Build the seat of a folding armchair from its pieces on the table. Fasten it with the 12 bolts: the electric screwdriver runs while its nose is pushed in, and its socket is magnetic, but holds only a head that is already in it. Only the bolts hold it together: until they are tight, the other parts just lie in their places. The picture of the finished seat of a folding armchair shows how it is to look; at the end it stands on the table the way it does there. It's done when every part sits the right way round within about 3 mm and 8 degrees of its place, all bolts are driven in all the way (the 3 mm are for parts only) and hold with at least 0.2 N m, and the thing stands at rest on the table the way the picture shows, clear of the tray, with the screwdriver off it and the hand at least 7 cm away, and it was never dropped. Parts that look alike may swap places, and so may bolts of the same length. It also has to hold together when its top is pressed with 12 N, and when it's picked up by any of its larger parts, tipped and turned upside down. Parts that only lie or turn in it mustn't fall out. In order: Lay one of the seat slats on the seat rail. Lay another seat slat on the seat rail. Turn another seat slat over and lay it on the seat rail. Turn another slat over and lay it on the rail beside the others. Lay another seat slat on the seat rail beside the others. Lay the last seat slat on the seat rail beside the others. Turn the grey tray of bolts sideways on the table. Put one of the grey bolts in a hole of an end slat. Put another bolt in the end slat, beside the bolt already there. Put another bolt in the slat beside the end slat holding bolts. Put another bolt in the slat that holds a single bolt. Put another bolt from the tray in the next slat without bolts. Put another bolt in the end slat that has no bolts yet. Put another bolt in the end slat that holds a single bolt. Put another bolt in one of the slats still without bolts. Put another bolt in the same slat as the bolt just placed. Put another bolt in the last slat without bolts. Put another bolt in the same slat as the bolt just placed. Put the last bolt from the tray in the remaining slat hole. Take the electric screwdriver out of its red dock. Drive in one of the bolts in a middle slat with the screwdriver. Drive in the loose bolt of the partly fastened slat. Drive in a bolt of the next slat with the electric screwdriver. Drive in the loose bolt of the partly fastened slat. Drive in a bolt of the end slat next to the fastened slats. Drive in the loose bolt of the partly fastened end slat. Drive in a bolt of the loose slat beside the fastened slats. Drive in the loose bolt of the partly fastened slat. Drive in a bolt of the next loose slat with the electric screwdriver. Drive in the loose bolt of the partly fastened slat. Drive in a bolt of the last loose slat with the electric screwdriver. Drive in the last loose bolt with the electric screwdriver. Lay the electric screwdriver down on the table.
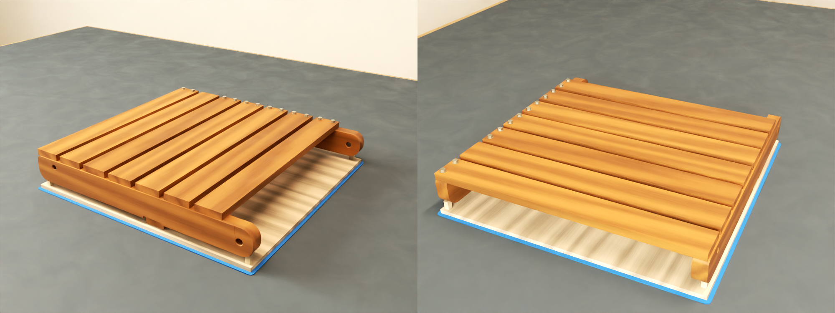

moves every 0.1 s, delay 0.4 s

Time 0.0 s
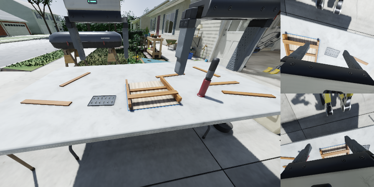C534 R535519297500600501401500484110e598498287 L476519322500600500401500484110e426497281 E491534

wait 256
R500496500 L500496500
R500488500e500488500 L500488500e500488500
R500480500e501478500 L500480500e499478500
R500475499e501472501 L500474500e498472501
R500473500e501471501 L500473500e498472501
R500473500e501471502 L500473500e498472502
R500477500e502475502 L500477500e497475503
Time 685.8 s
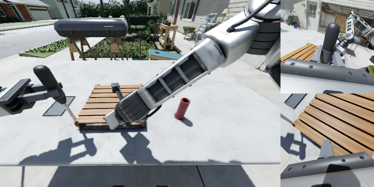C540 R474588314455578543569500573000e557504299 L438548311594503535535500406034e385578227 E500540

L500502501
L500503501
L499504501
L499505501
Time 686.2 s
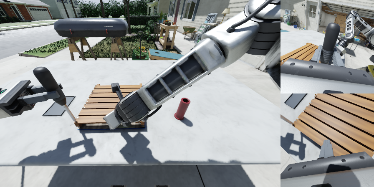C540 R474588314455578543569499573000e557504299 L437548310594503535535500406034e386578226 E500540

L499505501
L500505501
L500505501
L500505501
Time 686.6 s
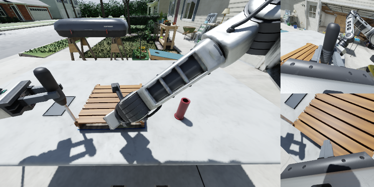C540 R473588314455578543569500573000e557504299 L437549310594502535535500406034e386578226 E500540

L500506501
L499505501
L499506501
hold
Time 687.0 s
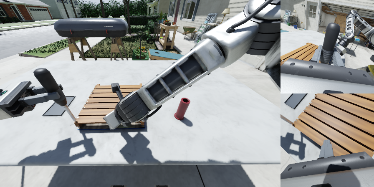C540 R473588314455578543569499573000e557504299 L437549310594502535535500406034e386579226 E500540

hold
L500505501
hold
hold
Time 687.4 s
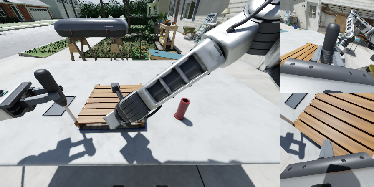C540 R473588314455578543569499573000e557504299 L437550310594502535535500406034e387579226 E500540

hold
hold
hold
L500505501
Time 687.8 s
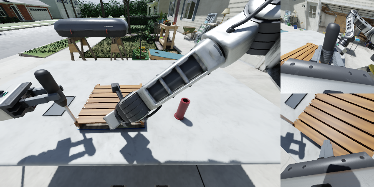C540 R473588314455578543569499573000e557504299 L437550310594502535535500406034e387579226 E500540

L500506501
hold
L500506501
hold
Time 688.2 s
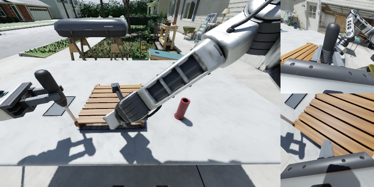C540 R473588314455578543569499573000e557504299 L437550310594502535535500406034e387579226 E500540

hold
hold
L499506501
hold
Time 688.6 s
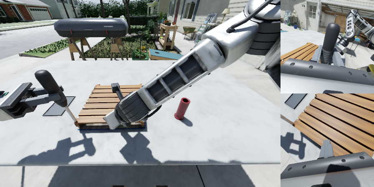C540 R473588314455578543569499573000e557504299 L437550310594502535535501406034e387579226 E500540

L500506501
hold
hold
hold
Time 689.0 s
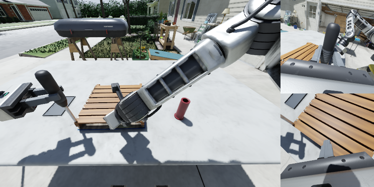C540 R473588314455578543569499573000e557504299 L437550310594502535535501406034e387580225 E500540

hold
L500506502
hold
L500506501
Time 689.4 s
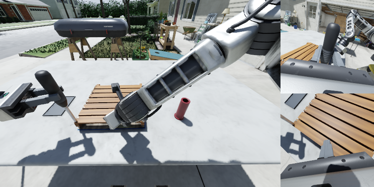C540 R473588314455578543569499573000e557504299 L437551310594502535535501406034e387580225 E500540

hold
hold
hold
hold
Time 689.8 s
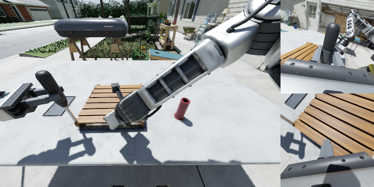C540 R473588314455578543569499573000e557504299 L437551310594502535535500406034e387580226 E500540

L500506501
hold
hold
hold
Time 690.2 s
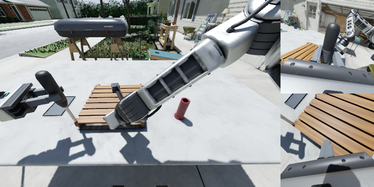C540 R473588314455578543569499573000e557504299 L437551310594502535535501406034e387580225 E500540

hold
hold
hold
hold
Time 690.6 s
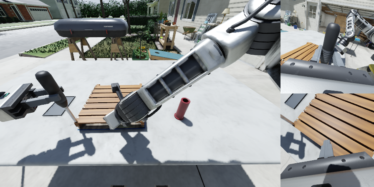C540 R473588314455578543569499573000e557504299 L437551310594502535535501406034e387580225 E500540

hold
hold
hold
hold
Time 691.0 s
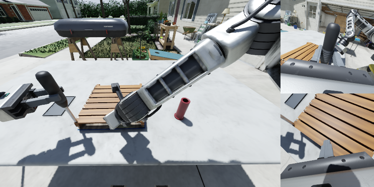C540 R473588314455578543569499573000e557504299 L437551310594502535535501406034e387580225 E500540

hold
hold
L500505501
hold
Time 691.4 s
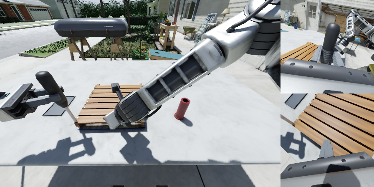C540 R473588314455578543569500573000e557504299 L437551310594502535535501406034e387580225 E500540

hold
hold
hold
hold
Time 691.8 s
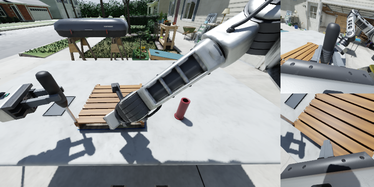C540 R473588314455578543569499573000e557504299 L437551310593502536536501407034e387580225 E500540

L500502501
L500498501
L500495501
L500494501
L500492503
L500494505
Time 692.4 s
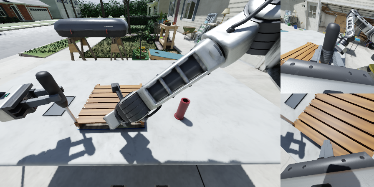C540 R473588314455578543569499573000e557504299 L437551310594502535535500406034e387580225 E500540

L499499510
L499501513e495494509
L499502512
L500503507
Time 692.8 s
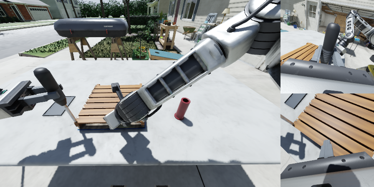C540 R474588314455578543569500573000e557504299 L437548310594503535535500406034e386578227 E500540

L500503503
L499502501
L499502500
hold
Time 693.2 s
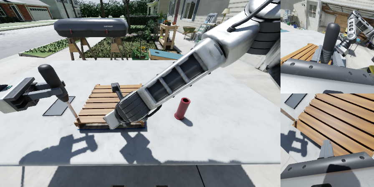C540 R474588314455578543569500573000e557504299 L437548315594503534535500406034e384576230 E500540

L500502501
L500502501
L500503501
hold
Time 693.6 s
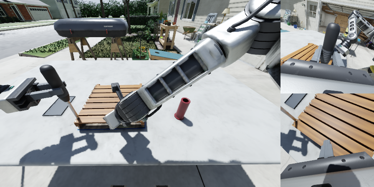C540 R474588314455578543569500573000e557504299 L437549315594503535535500406034e384576230 E500540

L499504501
hold
L499505501
hold
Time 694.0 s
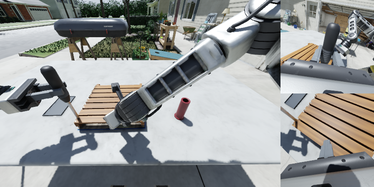C540 R473588314455578543569500573000e557504299 L437550315594502535535500406034e385577230 E500540

L500505501
L500505501
L500505501
L500505501
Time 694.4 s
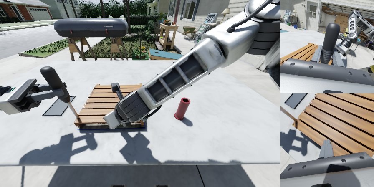C540 R473588314455578543569500573000e557504299 L437550315594502535535500406034e385577230 E500540

hold
L500505501
L500505501
hold
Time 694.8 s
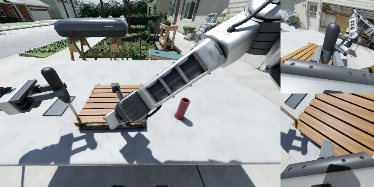C540 R473588314455578543569499573000e557504299 L437551315593502536536500407034e385577229 E500540

hold
hold
hold
hold
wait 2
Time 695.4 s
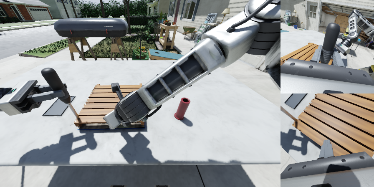C540 R473588314455578543569499573000e557504299 L437551315594502535535500406034e385578229 E500540

hold
hold
hold
hold
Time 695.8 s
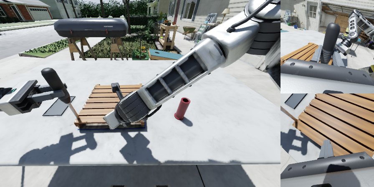C540 R473588314455578543569499573000e557504299 L437551315594502535535500406034e385578229 E500540

hold
hold
hold
hold
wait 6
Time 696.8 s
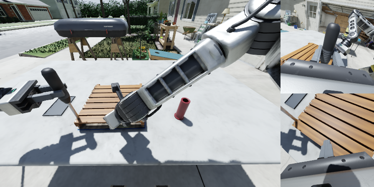C540 R473588314455578543569499573000e557504299 L437551315594502535535500406034e385578229 E500540

hold
hold
hold
hold
hold
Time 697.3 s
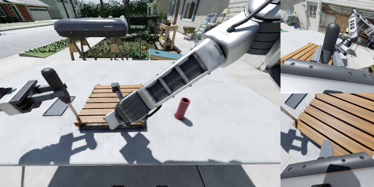C540 R473588314455578543569499573000e557504299 L437551315594502535535500406034e385578229 E500540

hold
hold
hold
hold
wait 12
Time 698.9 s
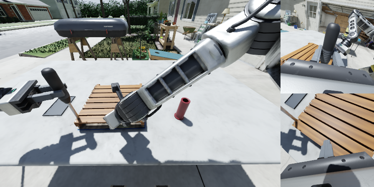C540 R473588314455578543569499573000e557504299 L437551315594502535535500406034e385578229 E500540

hold
hold
hold
hold
L500499501
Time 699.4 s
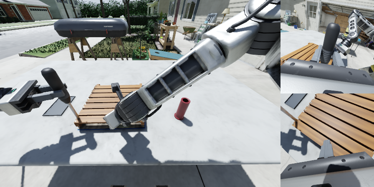C540 R473588314455578543569499573000e557504299 L437551315594502535535500406034e385578229 E500540

L500491502
L500486511499498500500
L499485527500494500500
R500506501 L498490542500490500500
R500497501 L497492551500487499500
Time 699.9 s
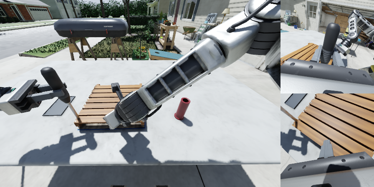C540 R473588314455578543569500573000e557504299 L437550315594502535535500406034e385577229 E500540

R500490510500502500500e501491496 L497492554500486499500
R499487526503505503500 L497491554501486500500
R500490540505507504500e503502501 L497494551501487500500
R500492549506509505500 L497498545500488500500
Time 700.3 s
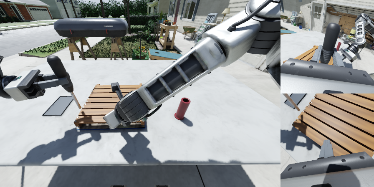C540 R474588313455579543569500573000e557503299 L437545328590503544544499410034e382573236 E500540

R499492552506510505500e500509504 L498505532500491500500
R499492553506510505500 L499513516
R499495549506509504500e495512505 L500515506
R500500542506508504500 L500508501500499500500
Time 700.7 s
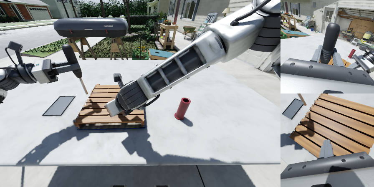C540 R473583326456575550574499567000e558502298 L436543349580502560560500420034e383569249 E500540

R500508529504506503500 L500501500
R500517514502503502500
R500517504e497513504
hold
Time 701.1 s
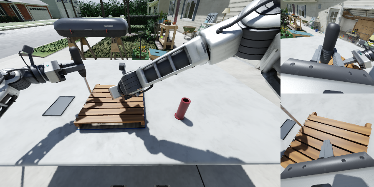C540 R473580347459567562583499556000e557506300 L436547356576503564564500424034e385570253 E500540

R500502500
hold
hold
R500500499
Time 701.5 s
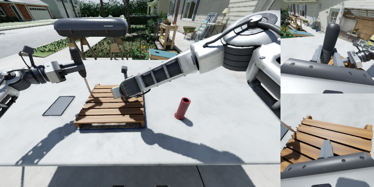C540 R473586353460564565585500553000e556513302 L436547356576503565565500424034e385570253 E500540

hold
hold
hold
hold
hold
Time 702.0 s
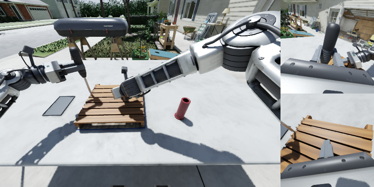C540 R473586353460564565585500553000e556514303 L436547356576503565565500424034e385570253 E500540

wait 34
L500500500
R500501500
R500503500 L500501500
R500503500 L500501500
R500502500 L500501500
R500502500 L500501500
R500503500 L500502500
R501504500 L500503500
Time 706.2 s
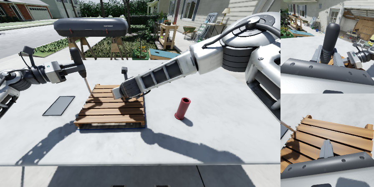C540 R473587353460564565585500553000e556514303 L436548356576503565565500424034e385571253 E500540

R501505500 L500504500
R500506500 L500505500
L500506501
L500506501
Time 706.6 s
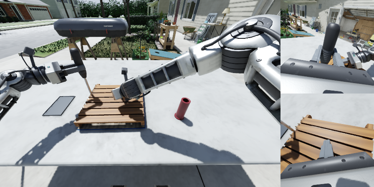C540 R473587353460564565585500553000e555515303 L435548356576503565565500424034e385571253 E500540

L500506501
L500506500
L500507500
L500507501
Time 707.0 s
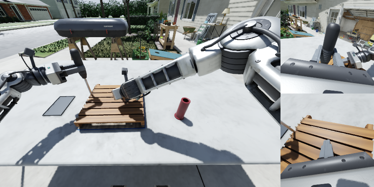C540 R473587354459563566585500553000e556515303 L435549356576502565565500424034e385572253 E500540

L499507501
L500507501
L500508501
hold
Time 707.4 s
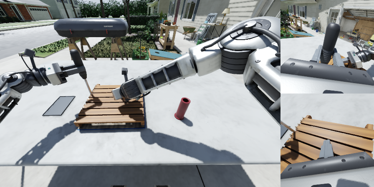C540 R473587354459563566585500553000e556516303 L435549356576502565565500424034e385572253 E500540

hold
hold
hold
hold
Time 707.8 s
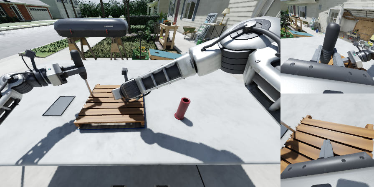C540 R473587354459563566585500553000e556516303 L435550356576502565565500424034e386573253 E500540

hold
hold
hold
L500508501
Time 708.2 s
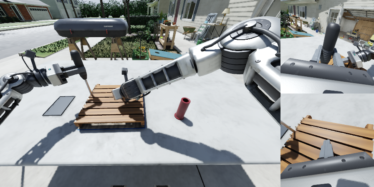C540 R473587354459563566585500553000e556516303 L435550356576501565565500424034e386573253 E500540

hold
hold
L500508501
hold
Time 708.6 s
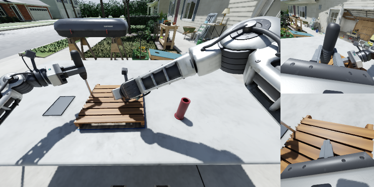C540 R473587354459563566585500553000e556515303 L435550356576501565565500424034e386573253 E500540

hold
hold
hold
hold
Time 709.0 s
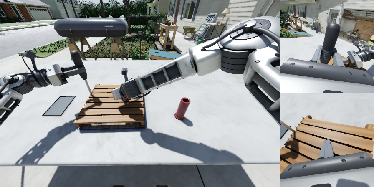C540 R473587354459563566585500553000e555515303 L435550356576501565565500424034e386573253 E500540

hold
hold
L500508501
hold
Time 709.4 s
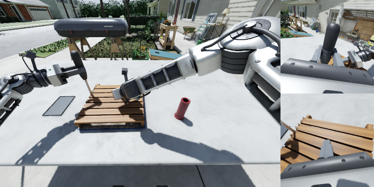C540 R473587354459563566585500553000e556516303 L435550356576501565565500424034e386573253 E500540

hold
hold
hold
hold
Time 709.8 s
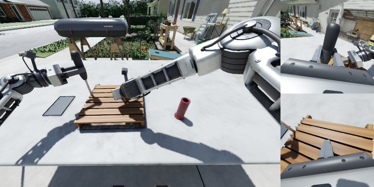C540 R473587354459563566585500553000e556515303 L435550356576501565565500424034e386573253 E500540

hold
L500508501
hold
hold
